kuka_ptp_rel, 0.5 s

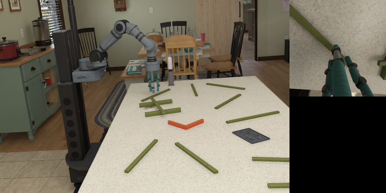R joints 45 -26 41 92 -15 55 -90, 554 -250 48, -1 -1 -100, 83 -56 0, 40. Torso joints 664. Base. Camera 715 -2474 631, -10 96 -27, 99 8 -8

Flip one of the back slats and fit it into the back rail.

PTP_REL {A1 -0.22, A2 -0.17, A3 2.96, A4 0.77, A5 1.24, A6 -4.27, A7 2.21}
